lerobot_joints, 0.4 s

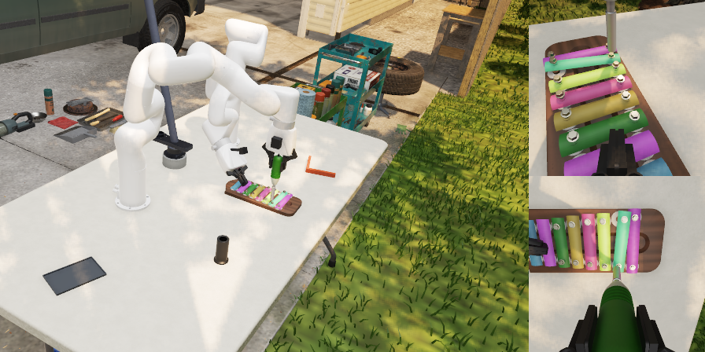R joints 7 11 30 110 -6 61 -53, 484 -43 196, 0 0 -100, 100 3 0, 36. L joints 40 11 24 152 -122 48 159, 331 -3 49, 78 -26 -56, -31 -95 1, 0. Camera 1058 -1475 1010, -35 80 -49, 88 46 12
{"right_j1.pos": 6.6, "right_j2.pos": 11.3, "right_j3.pos": 29.5, "right_j4.pos": 110.2, "right_j5.pos": -6.4, "right_j6.pos": 60.6, "right_j7.pos": -53.2, "right_grip.pos": 40, "left_j1.pos": 40.3, "left_j2.pos": 11.0, "left_j3.pos": 23.9, "left_j4.pos": 151.7, "left_j5.pos": -121.7, "left_j6.pos": 47.7, "left_j7.pos": 158.7, "left_grip.pos": 0}

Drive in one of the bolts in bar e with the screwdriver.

{"right_j1.pos": 8.8, "right_j2.pos": 9.3, "right_j3.pos": 30.6, "right_j4.pos": 111.7, "right_j5.pos": -7.9, "right_j6.pos": 62.5, "right_j7.pos": -49.3, "right_grip.pos": 29, "left_j1.pos": 40.2, "left_j2.pos": 11.5, "left_j3.pos": 23.7, "left_j4.pos": 151.8, "left_j5.pos": -121.9, "left_j6.pos": 47.6, "left_j7.pos": 158.7, "left_grip.pos": 1}
